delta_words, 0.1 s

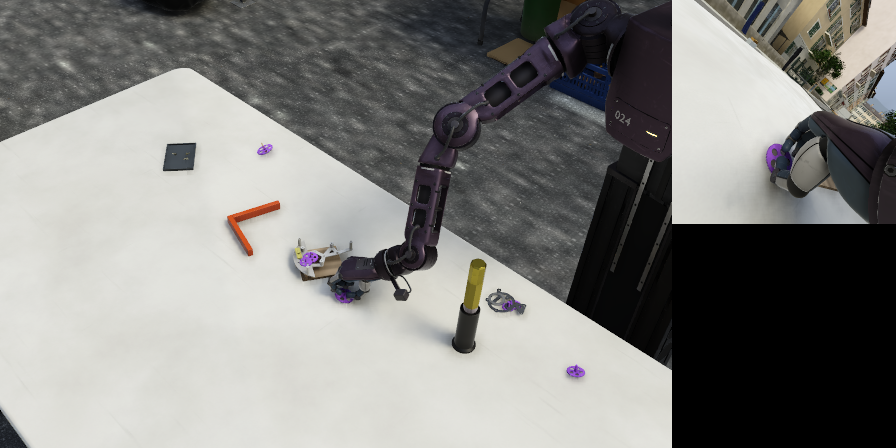R 21 1158 1073, -31 95 7, -93 -32 17, 1, tips 15 30 90, 15 51 91, 6 36 63, -8 34 55, -18 33 50. Base. Camera 1164, 0 66 75, 100 -1 0

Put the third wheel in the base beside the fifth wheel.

R right 1 down 4 away 2 tipaway 0 open 9t500491505i500500501m500500500r500500500l500500499 B500500500
